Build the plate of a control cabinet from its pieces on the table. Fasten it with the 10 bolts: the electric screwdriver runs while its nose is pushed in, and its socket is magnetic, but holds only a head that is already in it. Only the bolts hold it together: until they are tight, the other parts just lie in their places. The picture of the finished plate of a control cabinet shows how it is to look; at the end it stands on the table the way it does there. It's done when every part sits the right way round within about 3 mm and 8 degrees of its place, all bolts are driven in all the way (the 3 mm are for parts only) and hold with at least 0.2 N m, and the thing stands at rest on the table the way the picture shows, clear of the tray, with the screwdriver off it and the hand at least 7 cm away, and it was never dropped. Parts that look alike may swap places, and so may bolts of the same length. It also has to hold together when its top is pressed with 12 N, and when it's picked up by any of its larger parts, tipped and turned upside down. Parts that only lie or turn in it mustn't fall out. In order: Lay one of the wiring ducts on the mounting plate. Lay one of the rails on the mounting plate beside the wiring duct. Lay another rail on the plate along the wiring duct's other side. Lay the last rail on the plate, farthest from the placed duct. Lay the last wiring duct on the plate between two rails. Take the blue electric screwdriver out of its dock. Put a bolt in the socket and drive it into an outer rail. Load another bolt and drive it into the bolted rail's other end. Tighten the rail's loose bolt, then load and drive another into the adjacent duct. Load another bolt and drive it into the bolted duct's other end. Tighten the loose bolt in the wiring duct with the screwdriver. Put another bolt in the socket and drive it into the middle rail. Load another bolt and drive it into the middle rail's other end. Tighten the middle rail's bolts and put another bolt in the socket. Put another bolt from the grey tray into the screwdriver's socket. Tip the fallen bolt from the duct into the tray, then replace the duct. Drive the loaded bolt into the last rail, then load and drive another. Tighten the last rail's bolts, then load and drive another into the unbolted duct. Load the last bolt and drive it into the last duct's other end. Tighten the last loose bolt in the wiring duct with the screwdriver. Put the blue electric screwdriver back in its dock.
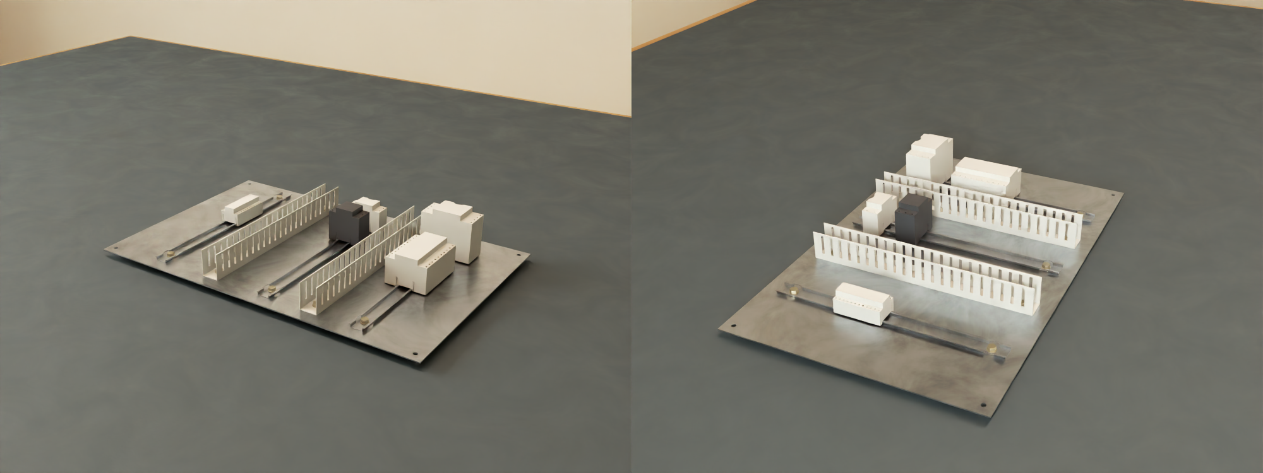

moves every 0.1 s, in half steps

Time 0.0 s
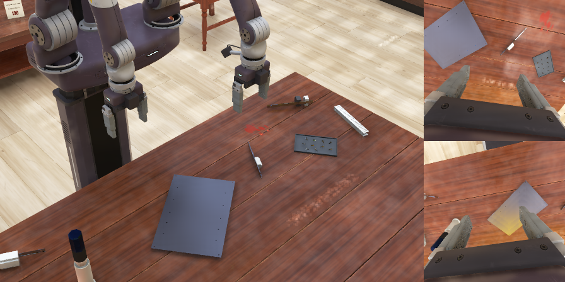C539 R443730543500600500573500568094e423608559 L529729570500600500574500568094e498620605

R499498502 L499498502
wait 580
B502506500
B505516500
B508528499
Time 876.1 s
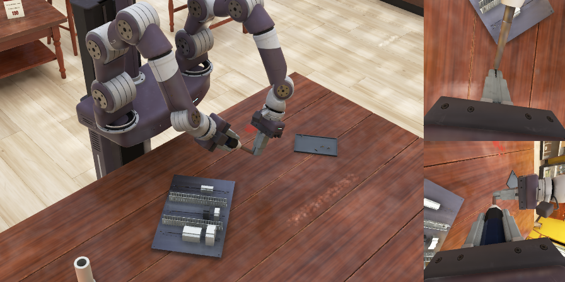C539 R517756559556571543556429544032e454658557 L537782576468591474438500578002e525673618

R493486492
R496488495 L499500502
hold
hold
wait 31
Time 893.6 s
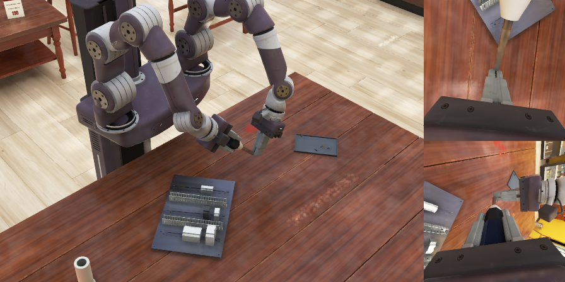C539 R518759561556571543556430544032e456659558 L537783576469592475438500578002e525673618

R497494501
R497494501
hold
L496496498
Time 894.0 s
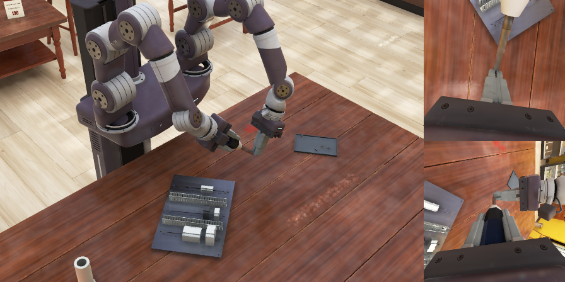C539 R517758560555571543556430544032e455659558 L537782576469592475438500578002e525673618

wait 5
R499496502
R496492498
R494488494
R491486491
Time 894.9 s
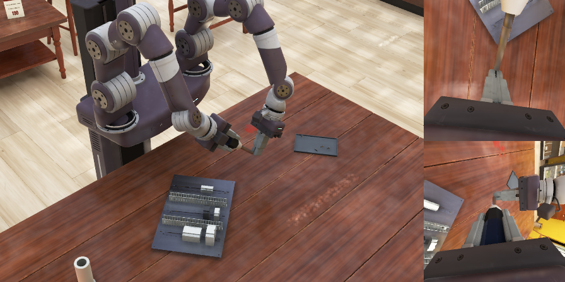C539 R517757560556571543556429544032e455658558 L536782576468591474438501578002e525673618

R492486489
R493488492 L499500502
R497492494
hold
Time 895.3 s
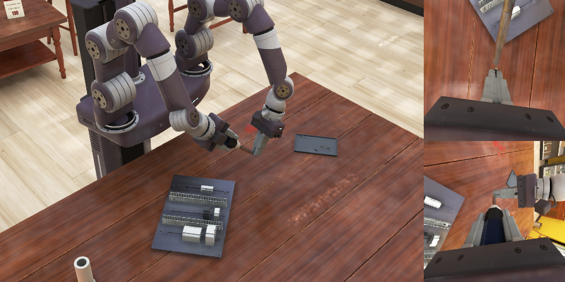C539 R516755558556571543556429544032e453657557 L536782576468591474438500578002e525673618

hold
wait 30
R498498504
R499500506
R500504509
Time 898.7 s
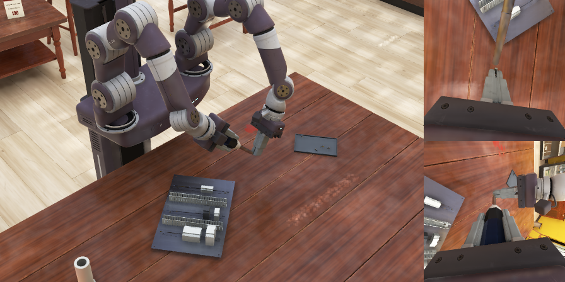C539 R516755558556571543556429544032e453658557 L537782576468591474438500578002e525673618

R499506511
R501506510
R502504508 L499496502
hold
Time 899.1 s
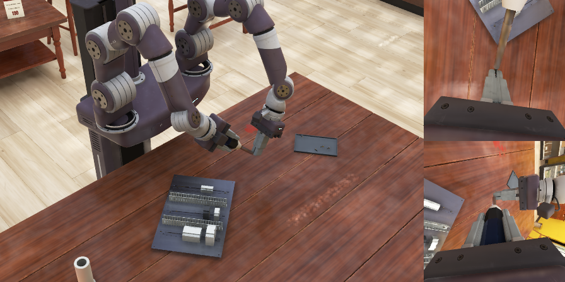C539 R517757560556571543556429544032e455658557 L537782576469591474438501578002e525673618

hold
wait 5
R499498502
R501498503
R501498503
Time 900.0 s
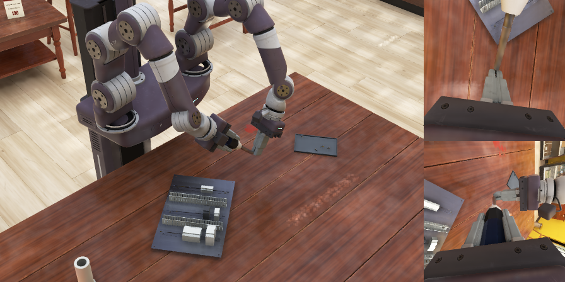C539 R517758560556571543556429544032e455659557 L537782576468591474438501578002e525673618

R503500504
R503500504
R502502505 L497498501
R503502506
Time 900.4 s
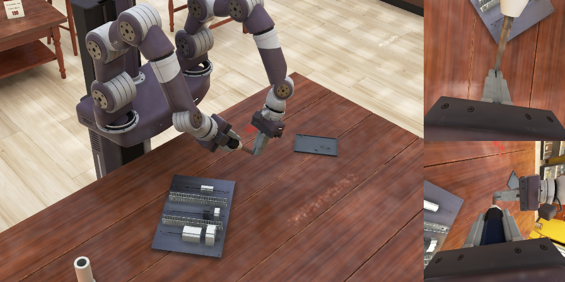C539 R518758560556571543556430544032e455659558 L537782576469592475438501578002e525673618

R505504507
R505504507
R503504506
hold
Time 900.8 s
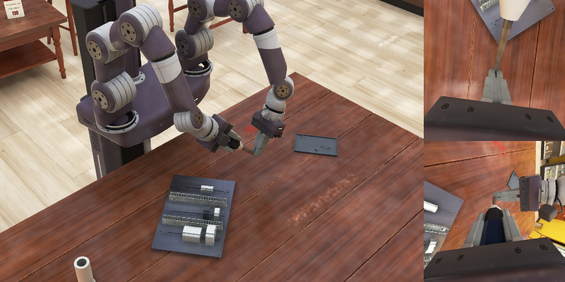C539 R518759561555571543556430544032e456659558 L537783576469592475438501578002e525673618

hold
R501498503
R497496501
R496494500
R496494500
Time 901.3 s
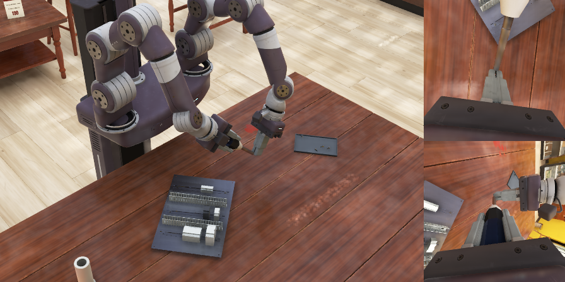C539 R518758560555571543556430544032e455659558 L537782576469592475438501578002e525673618

hold
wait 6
R501498503
R503500504
R504502505
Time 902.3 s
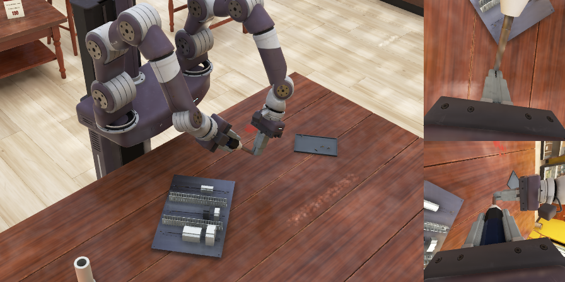C539 R518758560555571543556430544032e455659558 L537782576469592475438501578002e525673618

R505504507
R505506507
R505504507
hold
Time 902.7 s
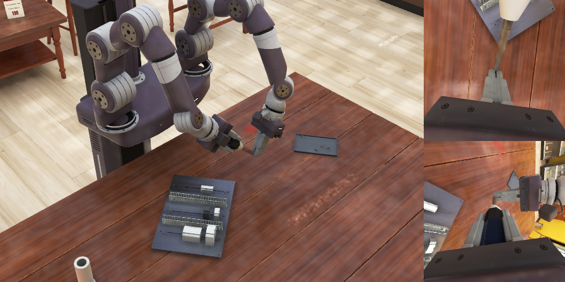C539 R518759561555571543556430544032e456659557 L537783576469592475438501578002e525673618

hold
R499498502
R497496501
R497494501
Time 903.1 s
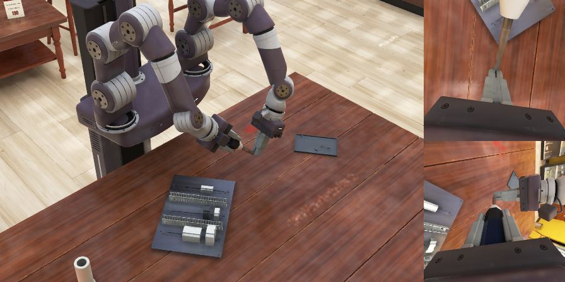C539 R518759560555571543556430544032e456659557 L537783576469592475438501578002e525673618

R497494501
R497496501
hold
hold
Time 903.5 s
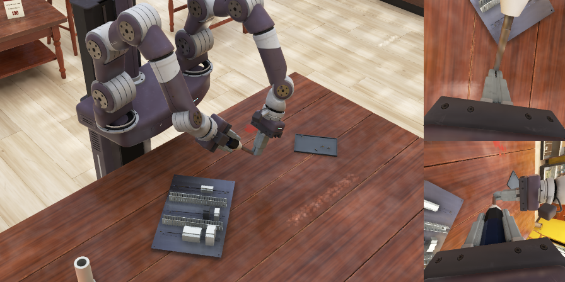C539 R517758560556571543556430544032e455659557 L537782576469592475438501578002e525673618

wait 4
R499496502
R496492498
R495488493
R492486489
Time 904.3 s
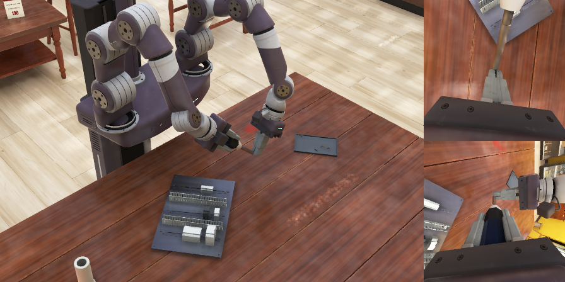C539 R517757559556571543556429544032e455658557 L537782576468591474438501578002e525673618

R491486491
R495488493
R497492496 L499500502
R498494499
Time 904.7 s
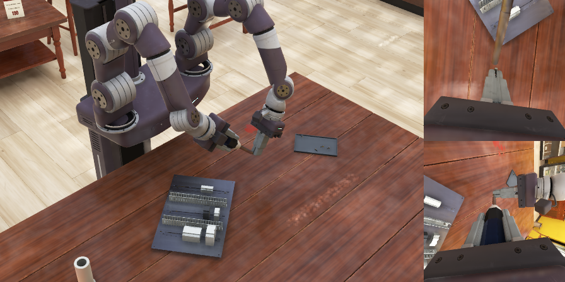C539 R516755557556571543556429544032e453657557 L537782576468591474438500578002e525673618

hold
hold
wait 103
L497500501498500504500
L497500501496500507500
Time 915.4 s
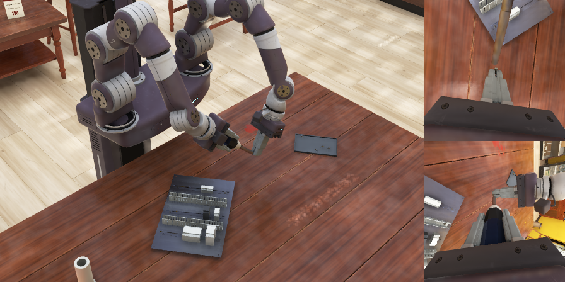C539 R516755557556571543556429544032e453657557 L536782576467591474438500578002e525674618

L497500501492498510500
L497500501491498513500
L497502501491498513500
L497500501492498511500
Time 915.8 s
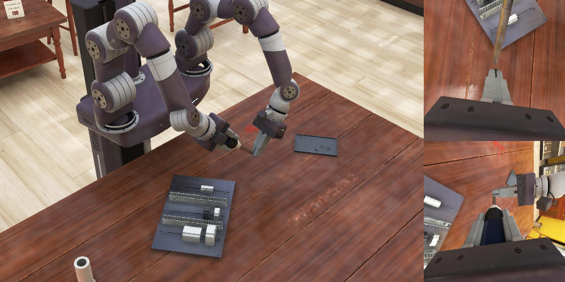C539 R516755557556571543556429544032e453657557 L536783576460586468437499578002e528676619

hold
hold
hold
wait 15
R498500504
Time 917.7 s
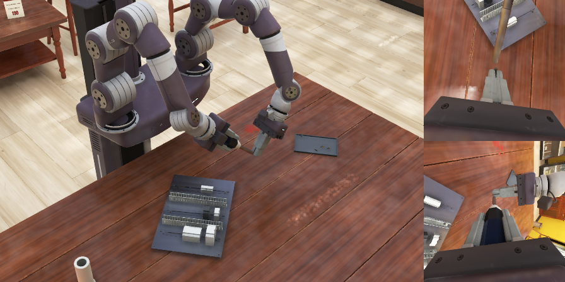C539 R516755557556571543556429544032e453657557 L536783576458585467437499577002e529677619

R499502506
R498504508
R499506511 L499500502499500502500
R499508511
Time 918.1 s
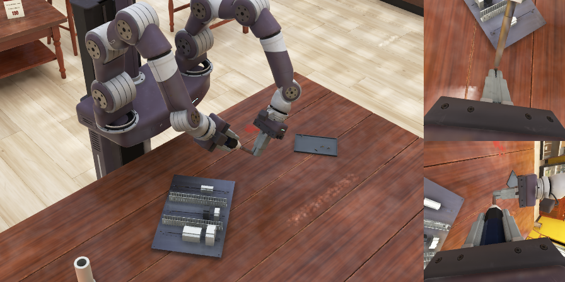C539 R516757559556571543556429544032e454658558 L536783576458584467437499577002e530677619

R501506507 L500496500
R502502505
hold
hold
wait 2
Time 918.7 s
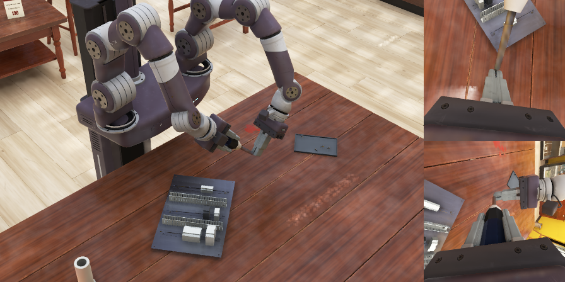C539 R517758560556571543556429544032e455659557 L536783576458584467437499577002e530677619

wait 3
R500496500
hold
R502498501
R503500504
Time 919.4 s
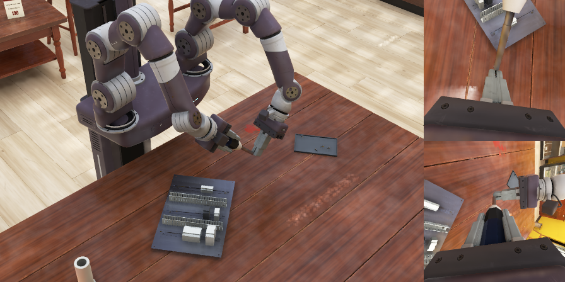C539 R517758560556571543556430544032e455659557 L536783576458584467437499577002e530677619

R502502505
R502504505 L497498501
R504504505
R504504505
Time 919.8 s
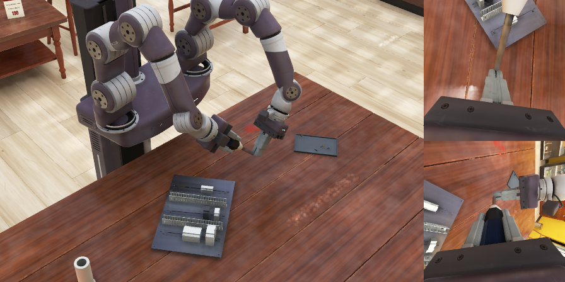C539 R518759560555571543556430544032e456659557 L537783576458585467437499577002e530677619

R503504506
hold
R500500504
R498498504
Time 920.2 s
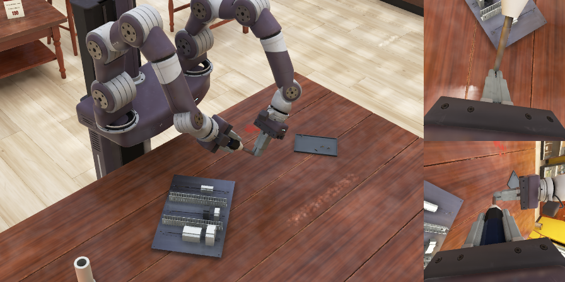C539 R518759560555571543556430544032e456660557 L537783576458585467437499577002e530677619

R497496501
R496494500
R496494500 L496496500
hold
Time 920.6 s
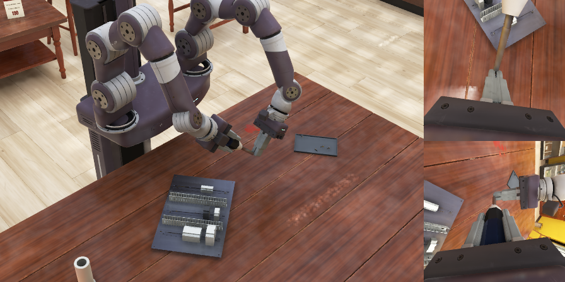C539 R518758560556571543556430544032e455659557 L536783576458584467437499577002e530677619

hold
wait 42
L497500501500500500514
L497500501500500500511
hold
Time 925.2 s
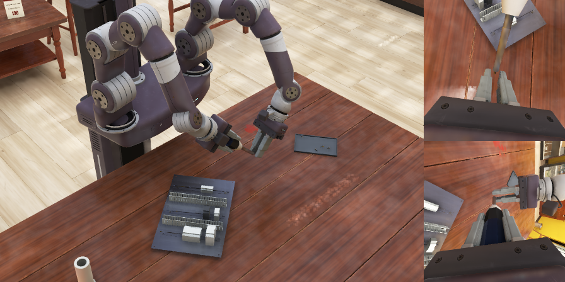C539 R518758560556571543556429544032e455659557 L536783576458584467437499577016e530677619

hold
R496496500 L501500503
R492492498 L503502504
R489486492499500502500 L505506507499502497500
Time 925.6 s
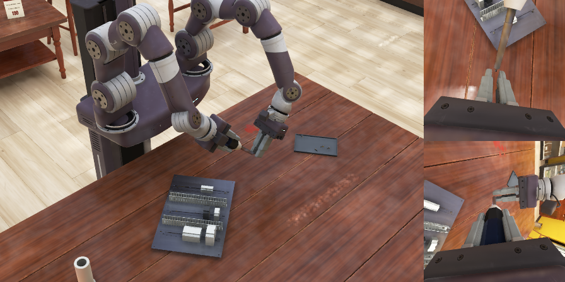C539 R517758560556571543556430544032e455659557 L537784576458584467437499578013e530678619

R485482482500498504500 L512510511498504495500
R482482474499494511500 L519510515498510492500
R485488465498490520500 L528510515493518487500
R487494457495488527500 L533508516491524484500
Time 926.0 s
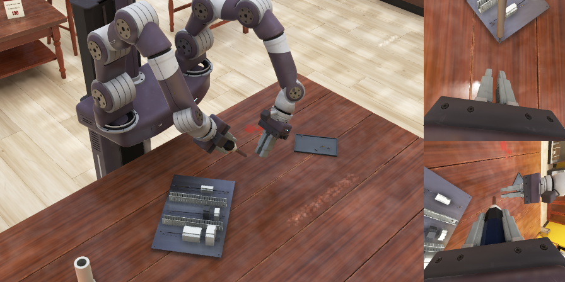C539 R514755553545577545560436548032e454657556 L541786579461586468445506583013e532679620

R488502450490490531500 L534506517490526481500
R489502449484492533500 L534504517491528479500
R489502449480494532500 L533502518490530476500
R489502449475496529500 L533504518491530479503
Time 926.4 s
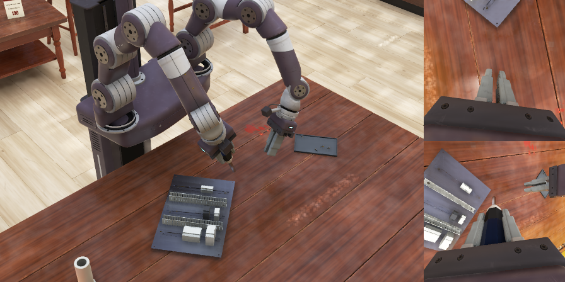C539 R511756542523590538570458558032e458657553 L549787582467589469466520592013e533680622

R489504449472500526500 L535506519491530479500
R491504450470502525500 L535506519494530478496
R490504451470504522500 L536504517494530478500
R492500452467504518500 L534504517494530478500
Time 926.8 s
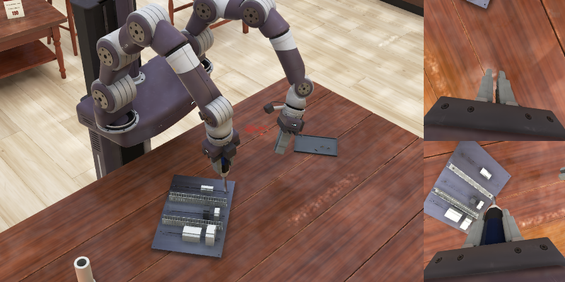C539 R510757533509598520576480562032e462657553 L556788585473592470487527595012e535681624

R492504457469504515500 L534506517494530478500
R494510465474504511500 L534504517495532479500
R496520477481504506500 L534504517495532479500
R498526487489502503500 L534506517497530480503
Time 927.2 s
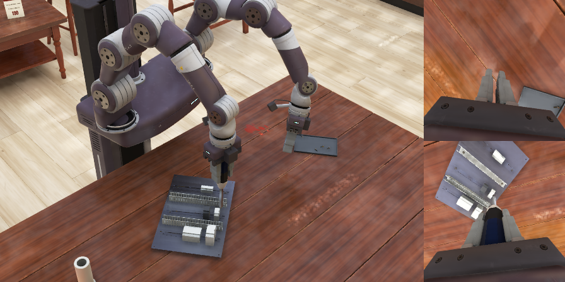C539 R509761525501600501579499562032e464658554 L565790589482594472517531593012e536682626

R497522496 L534506517497530480500
R498514499498500499500 L533504516497532480496
R499504502 L534502517498532478500
L533502518500532479500
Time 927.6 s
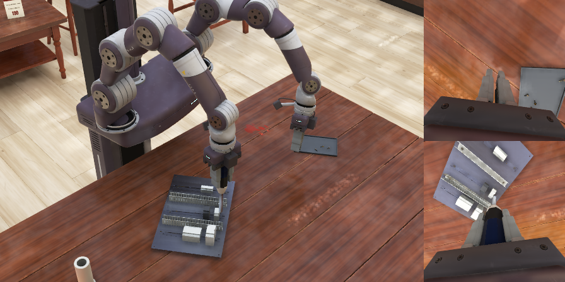C539 R509764524501600500579500562032e466659553 L572791593489596474543528586010e538683627

L534504517499532481500
L534506517499532481500
L536506517500532479500
L537504520502532480503
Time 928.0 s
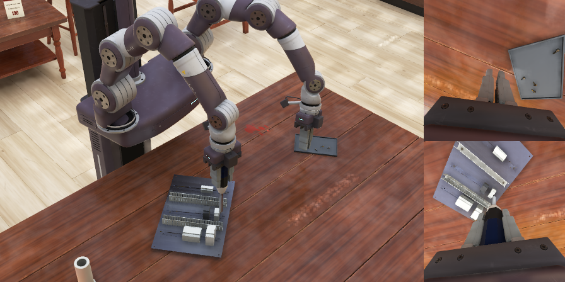C539 R509764525501600500579500562032e466659553 L579793596495597475563522575010e540685629

L535504519503532481500
L534504517503532481496
L534504517503532481500
L533504518503530481500
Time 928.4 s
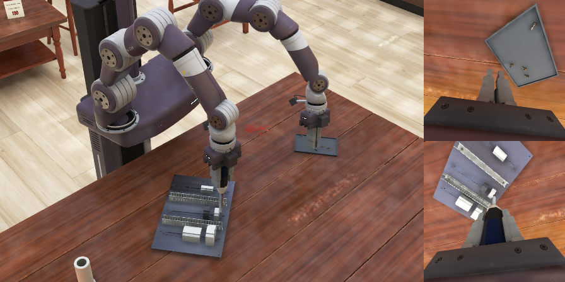C539 R509764525501600500579500562032e466659553 L587794599502597477581511557009e541687630

L532506517503528481500
L527510513504526484500
L518518510503518490500
L509522505501510494500
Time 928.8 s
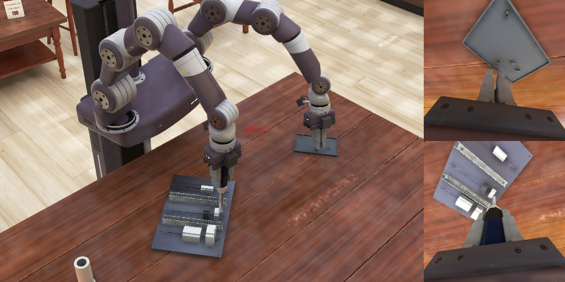C539 R509764525501600500579500562032e466659553 L593797602508597479591501542009e543690631

L504518502500504496500
L500512500
hold
L497500501
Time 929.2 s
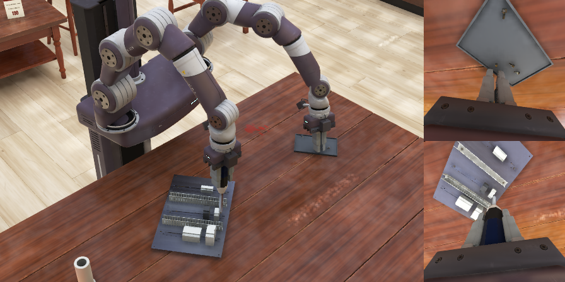C539 R509764525501600500579500562032e466659553 L593800602510597479592500540009e544693631

hold
hold
hold
hold
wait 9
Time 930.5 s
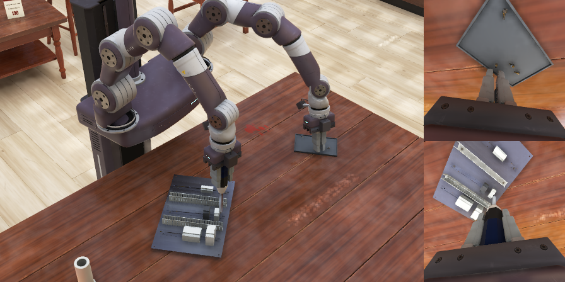C539 R509764525501600500579500562032e466659553 L593800602510597479592500540009e544693631

hold
hold
hold
hold
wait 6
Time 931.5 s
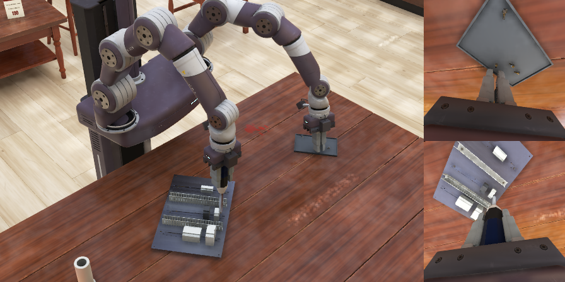C539 R509764525501600500579500562032e466659553 L593800602510597479592500540009e544693631

hold
hold
hold
hold
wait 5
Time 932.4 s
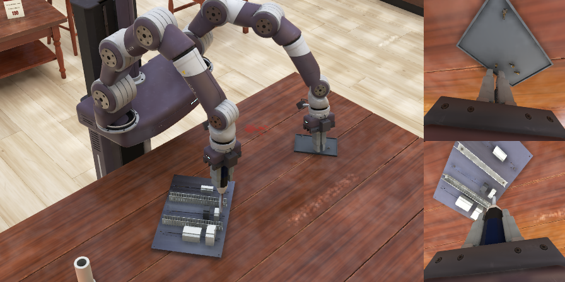C539 R509764525501600500579500562032e466659553 L593800602510597479592500540009e544693631

hold
hold
hold
hold
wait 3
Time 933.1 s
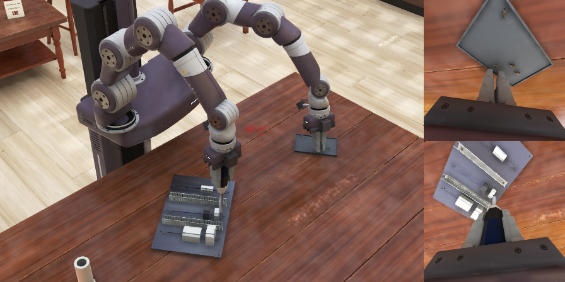C539 R509764525501600500579500562032e466659553 L593800602510597479592500540009e544693631

hold
hold
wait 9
R499498502
R500498504
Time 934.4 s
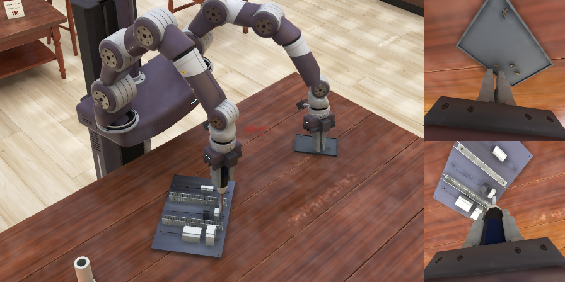C539 R509764525501600500579500562032e466659553 L593800602510597479592500540009e544693631

R500500504
R500502504
R498506504
R497508501
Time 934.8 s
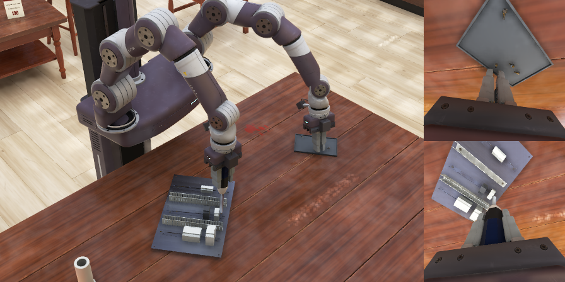C539 R509766525501600500579500562032e466660553 L593800602510597479592500540009e544693631

R497508501
R497506501
R496506503
R496506503
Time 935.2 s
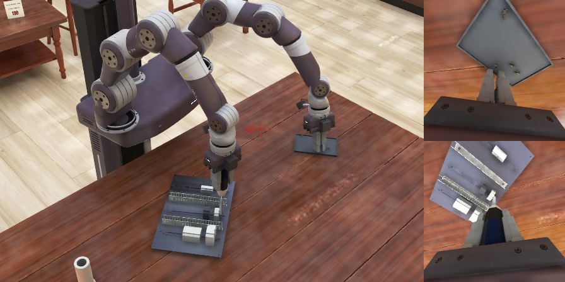C539 R509768525501600500579500562032e467661553 L593800602510597479592500540009e544693631

R497506501
R497506501
R497504501
R497502501
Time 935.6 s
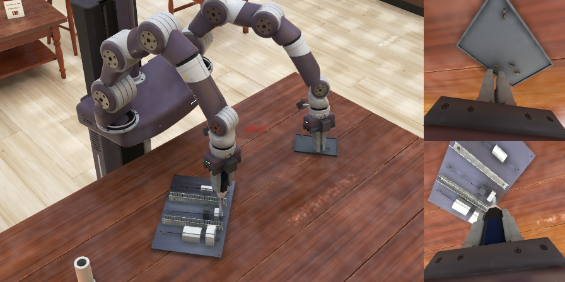C539 R509770526501600500579500562032e468662552 L594800602510597479592500540009e544693631

hold
R496498498
R497498501
hold
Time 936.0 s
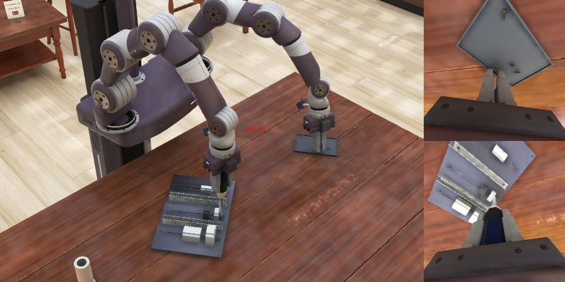C539 R509770525501600500579500562032e468662552 L593800602510597479592500540009e544693631

R499496502
hold
hold
hold
hold
